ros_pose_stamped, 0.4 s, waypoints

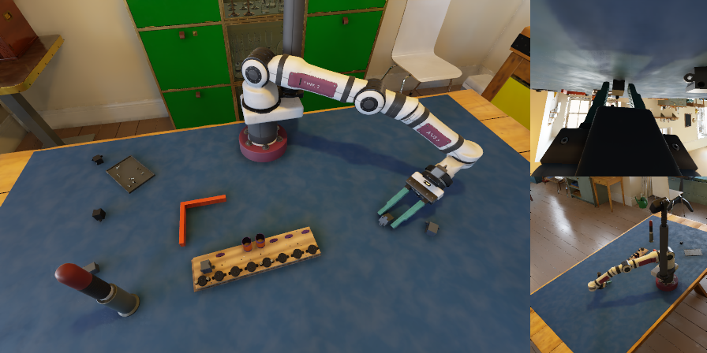R 374 281 17, 28 -78 -57, 94 34 0, 34. Camera 654 -95 614, -63 9 -77, 18 98 -3
pose: {position: {x: 0.3736, y: 0.2812, z: 0.0173}, orientation: {x: 0.506, y: 0.726, z: -0.269, w: 0.380}}
gripper: {position: 0.0340}

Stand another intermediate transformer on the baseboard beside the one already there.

pose: {position: {x: 0.3744, y: 0.2821, z: 0.0173}, orientation: {x: 0.506, y: 0.727, z: -0.268, w: 0.380}}
gripper: {position: 0.0000}
